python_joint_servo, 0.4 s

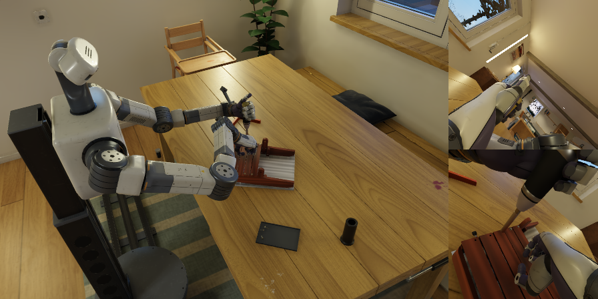R joints 65 10 -83 80 30 -77 77, 616 35 67, 0 1 -100, 100 -5 0, 6, tips 18 32 106, 18 62 108, 7 44 74, -10 40 66, -21 39 60. L joints 45 14 -23 47 139 -80 -13, 622 70 268, -52 -82 24, -84 44 -32, 0, tips 69 -93 80, 22 -49 86, 5 -43 81, -11 -41 78, -29 -44 74. Torso joints 681. Base. Camera 132 -1002 1037, 27 73 -63, 92 -40 -7
right.servo_j([1.136, 0.183, -1.446, 1.404, 0.516, -1.349, 1.336])
right.gripper.move(0.006)
right.move_thumb(0.018, 0.032, 0.106)
right.move_index(0.018, 0.062, 0.108)
right.move_middle(0.007, 0.044, 0.074)
right.move_ring(-0.010, 0.040, 0.066)
right.move_little(-0.021, 0.039, 0.060)
left.servo_j([0.793, 0.237, -0.394, 0.823, 2.423, -1.389, -0.230])
left.gripper.move(0.000)
left.move_thumb(0.069, -0.093, 0.080)
left.move_index(0.022, -0.049, 0.086)
left.move_middle(0.005, -0.043, 0.081)
left.move_ring(-0.011, -0.041, 0.078)
left.move_little(-0.029, -0.044, 0.074)
torso.move(0.681)
base.move(0.000, 0.000, 0.000)

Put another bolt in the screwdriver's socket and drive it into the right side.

right.servo_j([1.136, 0.184, -1.446, 1.406, 0.516, -1.350, 1.336])
right.gripper.move(0.007)
right.move_thumb(0.018, 0.032, 0.107)
right.move_index(0.017, 0.062, 0.108)
right.move_ring(-0.010, 0.040, 0.065)
right.move_little(-0.021, 0.039, 0.059)
left.servo_j([0.792, 0.237, -0.395, 0.820, 2.420, -1.394, -0.238])
left.move_thumb(0.065, -0.095, 0.080)
left.move_index(0.022, -0.048, 0.083)
left.move_middle(0.005, -0.043, 0.076)
left.move_ring(-0.011, -0.041, 0.074)
left.move_little(-0.029, -0.044, 0.072)
